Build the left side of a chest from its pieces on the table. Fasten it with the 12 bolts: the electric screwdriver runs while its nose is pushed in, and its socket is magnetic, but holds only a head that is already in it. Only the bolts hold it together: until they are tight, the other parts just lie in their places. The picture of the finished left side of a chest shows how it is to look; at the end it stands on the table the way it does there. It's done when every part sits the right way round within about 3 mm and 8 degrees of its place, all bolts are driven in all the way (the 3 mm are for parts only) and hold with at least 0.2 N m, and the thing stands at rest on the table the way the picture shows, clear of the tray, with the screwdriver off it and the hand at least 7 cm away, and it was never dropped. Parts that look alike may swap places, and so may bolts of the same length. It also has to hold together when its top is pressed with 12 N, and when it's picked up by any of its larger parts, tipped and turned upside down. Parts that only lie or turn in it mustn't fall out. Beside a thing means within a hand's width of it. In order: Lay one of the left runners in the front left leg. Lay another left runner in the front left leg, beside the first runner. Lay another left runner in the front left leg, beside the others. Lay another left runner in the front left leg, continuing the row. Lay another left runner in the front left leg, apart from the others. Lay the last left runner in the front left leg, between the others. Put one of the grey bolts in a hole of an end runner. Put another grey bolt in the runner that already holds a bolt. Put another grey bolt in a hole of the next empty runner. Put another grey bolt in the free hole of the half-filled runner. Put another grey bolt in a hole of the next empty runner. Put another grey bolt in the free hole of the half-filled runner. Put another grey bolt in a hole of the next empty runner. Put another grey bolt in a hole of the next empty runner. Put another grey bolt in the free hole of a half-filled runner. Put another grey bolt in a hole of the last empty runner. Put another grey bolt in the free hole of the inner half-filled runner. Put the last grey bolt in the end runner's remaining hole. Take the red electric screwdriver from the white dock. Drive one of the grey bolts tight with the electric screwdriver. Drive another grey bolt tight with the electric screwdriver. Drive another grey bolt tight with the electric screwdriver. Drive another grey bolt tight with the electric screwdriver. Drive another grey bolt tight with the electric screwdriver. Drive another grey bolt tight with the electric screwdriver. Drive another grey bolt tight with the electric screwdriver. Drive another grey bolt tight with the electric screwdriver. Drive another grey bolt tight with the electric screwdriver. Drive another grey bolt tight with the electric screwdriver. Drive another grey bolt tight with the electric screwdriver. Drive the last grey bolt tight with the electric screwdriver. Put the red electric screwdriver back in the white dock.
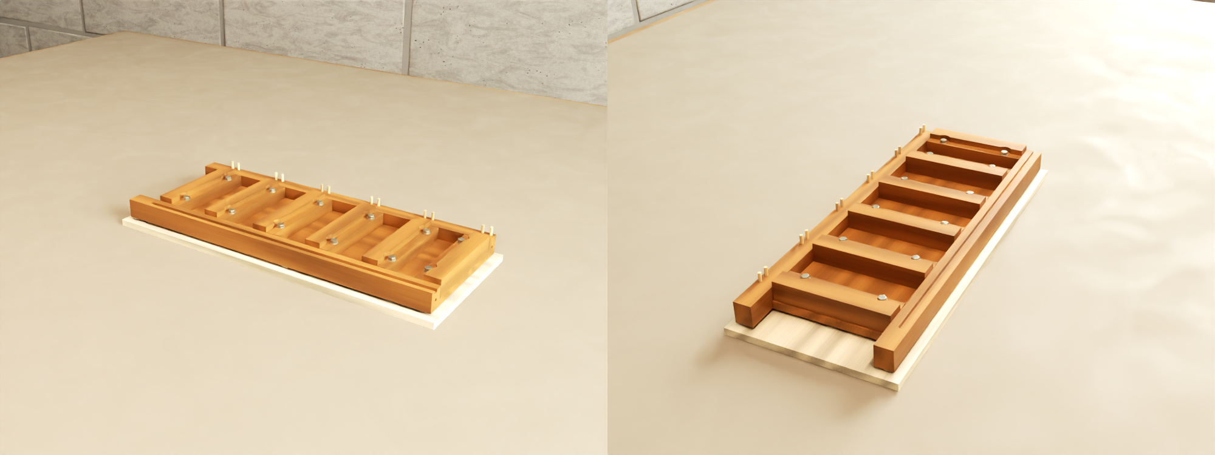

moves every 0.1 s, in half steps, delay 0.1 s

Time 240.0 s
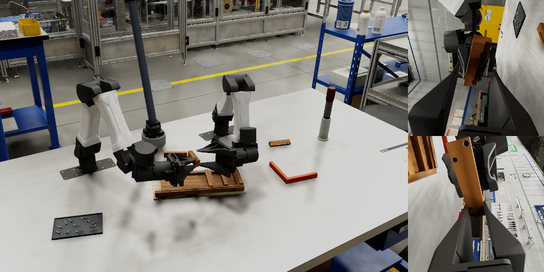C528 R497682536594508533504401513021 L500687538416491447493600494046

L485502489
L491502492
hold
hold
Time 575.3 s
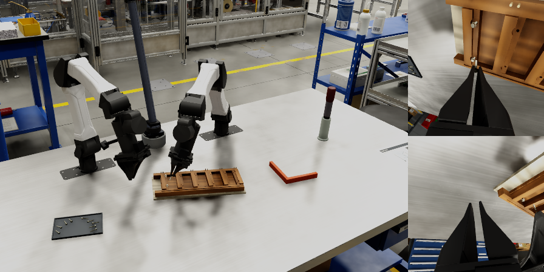C528 R441702533531594484552498585011 L485706550481597484598519498006

R415524436513520498500 L536506493499520465500
R410524444513520498500 L521514496500512479500
R407524450512520495500 L508520498
R406524459510518494500 L503524504
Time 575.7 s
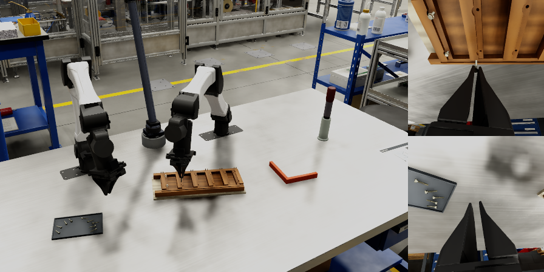C528 R424706520529595487564490576011 L491706548500599483599497486006

R407524466508518493500
R421518476508516493500
R440514484506512494500
R461508492
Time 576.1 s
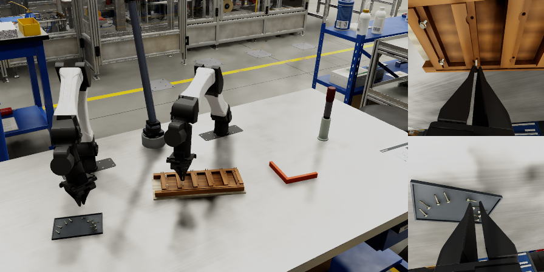C528 R407711514532594488572484567011 L492708549501599484599497487006

R483504497502502497500
hold
hold
R500498500
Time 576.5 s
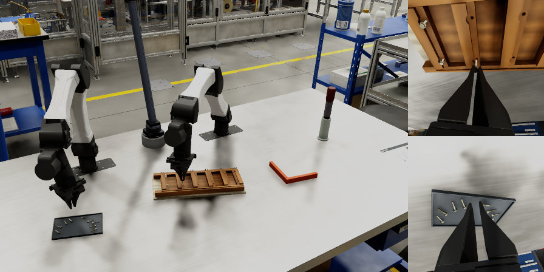C528 R403711514533594489574482565011 L492708549501599484599497487006

hold
R501498498500500500500
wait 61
R500500496496502500500 L499504497499500497500
R499502493491504500500 L501504494
R498508487483506497500 L502504492497498496500
R498512483477508496500 L500506496498500495500
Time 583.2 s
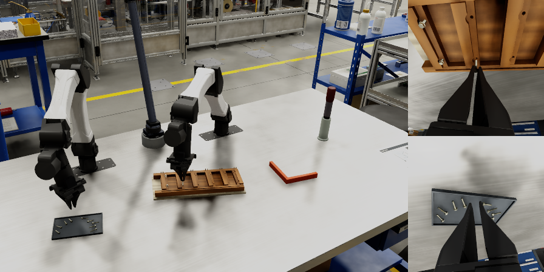C528 R403712512533593485574484565011 L492708548502599484599496487006

R498516478475510495500 L504512497500498496500
R499514477475510495500 L501514498
R498514483481508496500
R497512489486506497500 L499504502498500499500
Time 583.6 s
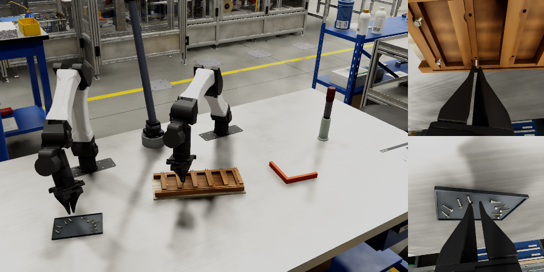C528 R403715508534588468578493562011 L492709547504598483599494488006

R498514495 L500502504
R500514500 L498502508
R502514501501500498500 L500502509
R502512501 L499502511
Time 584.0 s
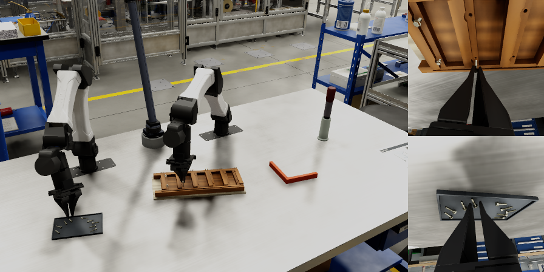C528 R402718507534587463579495561011 L492709548504598482599494488006

R502510501 L498502512
L499502513
R499506502 L500502512
L500504512
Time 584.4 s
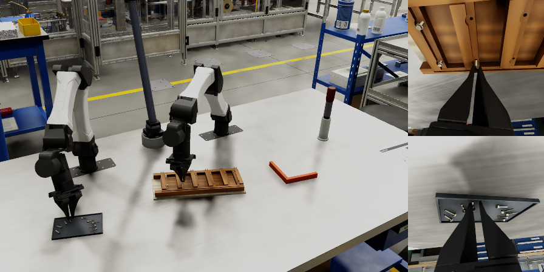C528 R403718507534587464579495561011 L492709549504598482599494487006

L501502507
L504500505
L505500503503500499500
L503502502505500498500
L504502500
